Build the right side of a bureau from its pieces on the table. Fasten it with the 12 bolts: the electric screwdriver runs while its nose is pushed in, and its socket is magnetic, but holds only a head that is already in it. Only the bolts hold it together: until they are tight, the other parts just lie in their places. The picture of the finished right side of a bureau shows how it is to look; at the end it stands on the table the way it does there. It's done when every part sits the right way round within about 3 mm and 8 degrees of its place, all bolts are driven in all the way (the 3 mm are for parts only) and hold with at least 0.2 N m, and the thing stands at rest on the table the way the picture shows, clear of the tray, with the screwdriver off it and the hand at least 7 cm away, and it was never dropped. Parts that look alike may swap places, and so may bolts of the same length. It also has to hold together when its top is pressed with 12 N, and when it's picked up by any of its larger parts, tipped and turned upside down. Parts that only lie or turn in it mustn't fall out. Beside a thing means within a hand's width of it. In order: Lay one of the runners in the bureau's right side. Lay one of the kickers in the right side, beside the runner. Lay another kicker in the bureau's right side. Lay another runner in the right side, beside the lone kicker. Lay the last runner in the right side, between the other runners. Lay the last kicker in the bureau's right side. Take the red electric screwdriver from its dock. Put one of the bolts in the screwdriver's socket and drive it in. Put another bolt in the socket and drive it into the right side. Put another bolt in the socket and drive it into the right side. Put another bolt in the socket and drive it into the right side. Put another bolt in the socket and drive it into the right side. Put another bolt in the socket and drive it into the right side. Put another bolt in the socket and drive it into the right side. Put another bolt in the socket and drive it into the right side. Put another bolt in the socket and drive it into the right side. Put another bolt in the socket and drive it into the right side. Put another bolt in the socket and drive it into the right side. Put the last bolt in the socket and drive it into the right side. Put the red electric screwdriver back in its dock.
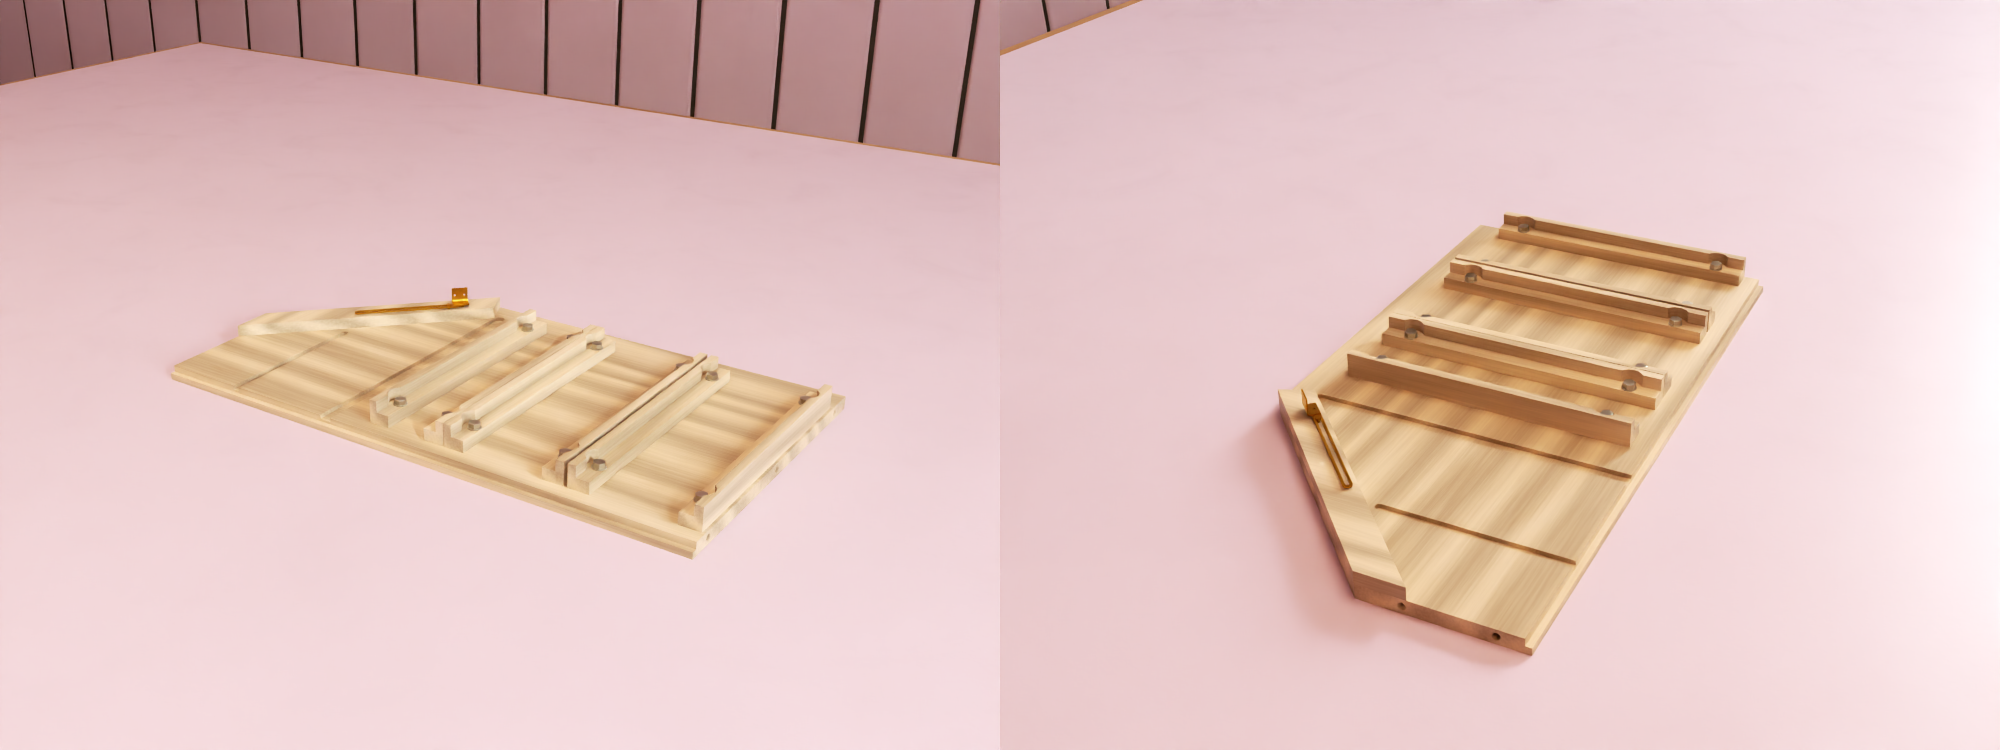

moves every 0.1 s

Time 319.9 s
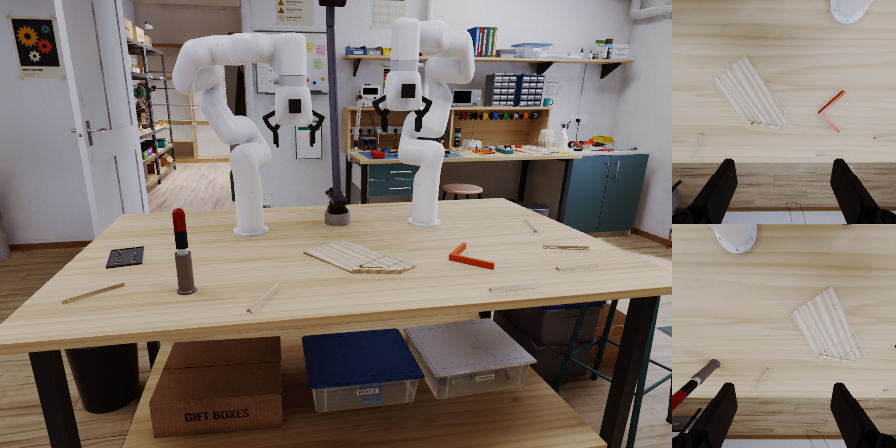C517 R469536553500600500599500517089e390486623 L545526559500600500599500517089e594480651

hold
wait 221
L502503498500498500460
L506507494500496500460
L513516488500491500460
L519525482500485500460
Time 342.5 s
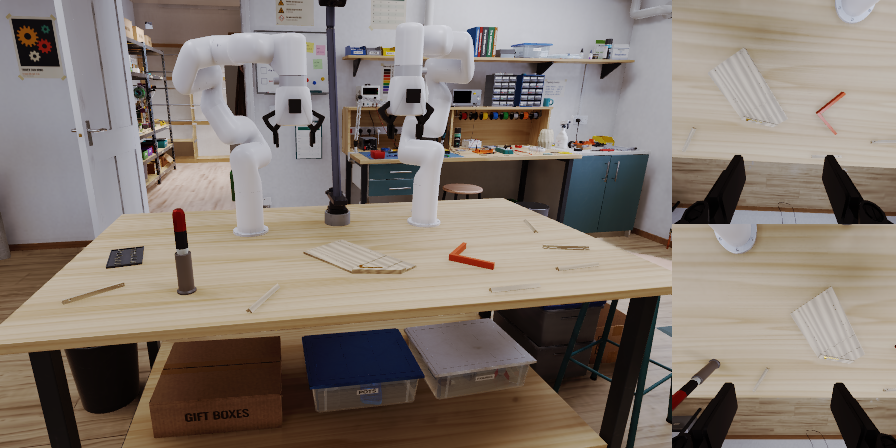C517 R469536553500600500599500517089e390486623 L548530555500600500597500526072e593480651

L525532477500481500460
L528535474500479500463
L529535472499479500500
L529537471499479500500
L528537471499479500500
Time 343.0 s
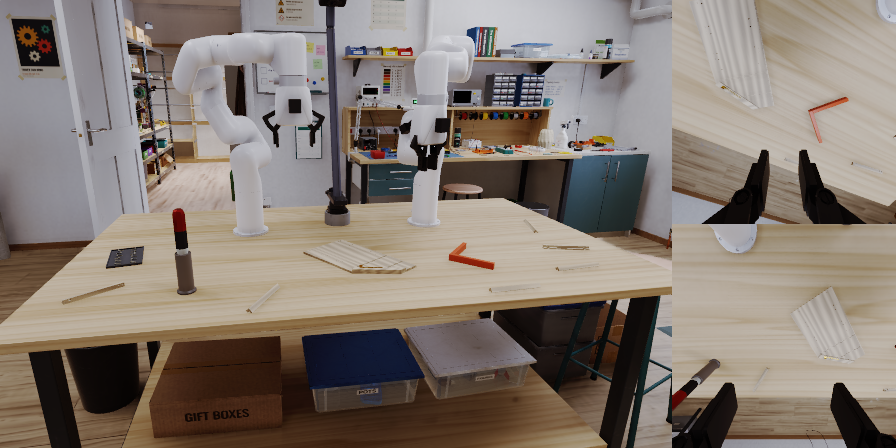C517 R469536553500600500599500517089e390486623 L563549541501600501580499560030e589479645

L526537472500479500500
L528537472500478500500
L529536473499478500500
L531535472498478500500
L529536473499479500500
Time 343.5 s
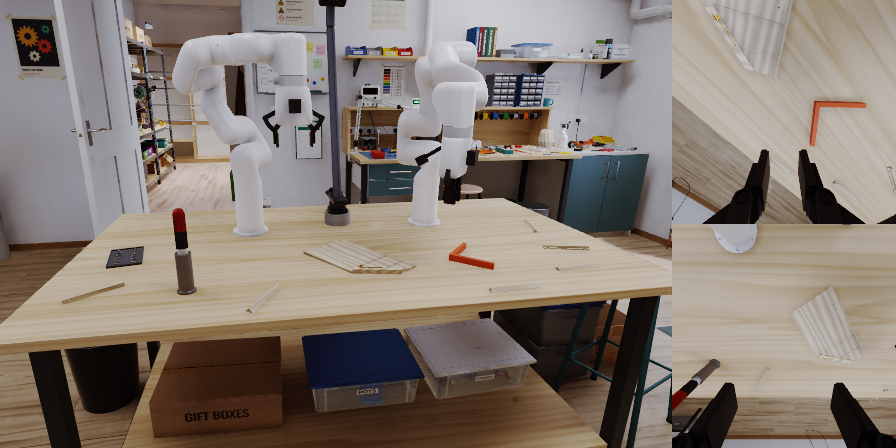C517 R469536553500600500599500517089e390486623 L578568526501600501551499586030e583480631

L529535472499478500500
L529536473499478500500
L529535472499478500500
L527535473499479500500
L527535473499479500500
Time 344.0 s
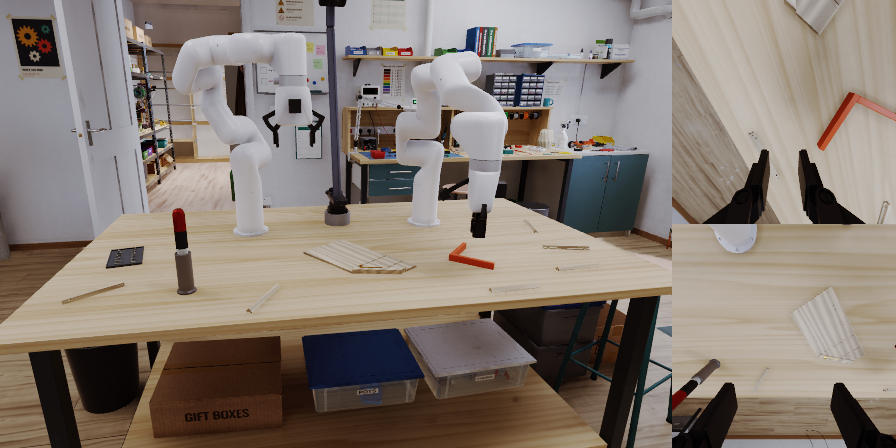C517 R469536553500600500599500517089e390486623 L592587512500600501514499599030e577487612

L529537472499478500500e493524462
L527535472499479500500
L525533474499480500500
L521527479499483500500
L514519485499489500500
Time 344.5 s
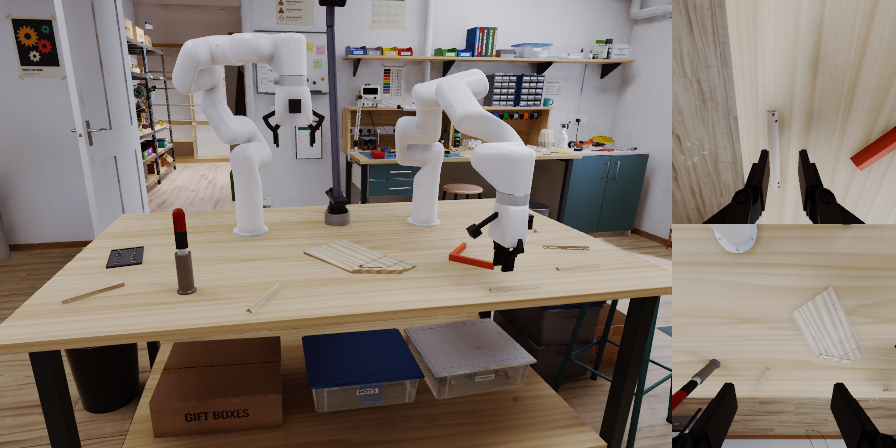C517 R469536553500600500599500517089e390486623 L605604500500600502479498598030e576500594

L507510490498494500500
L503504496
L500501499
L500500500500500500500
L500500500
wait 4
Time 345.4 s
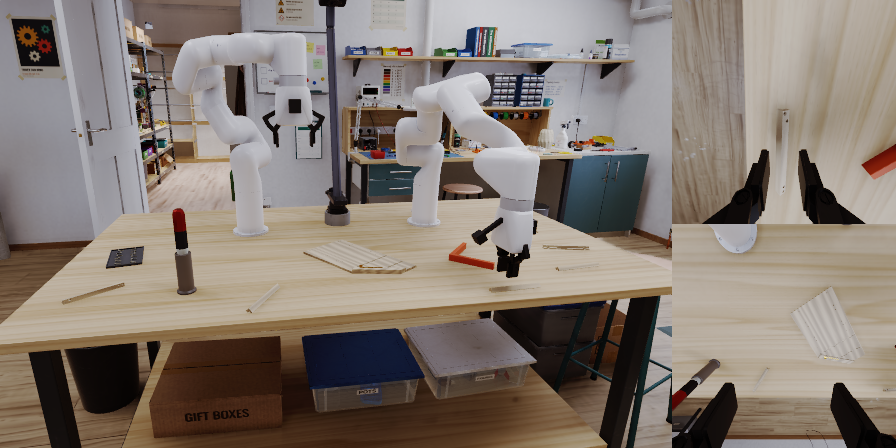C517 R469536553500600500599500517089e390486623 L607606498500600500475500597030e577503591

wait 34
L499501500500500500492
L497504498
L493508497501501501500
L489513496502502501500
L490515496502502501500
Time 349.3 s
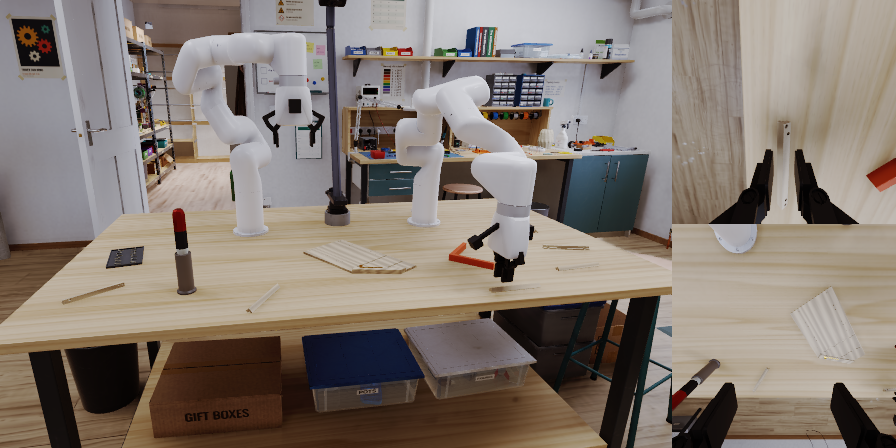C517 R469536553500600500599500517089e390486623 L603610497499600502477498597022e576505589

L491516497501502501500
L495513498
L497511499500501500500
L500509500
L501506500
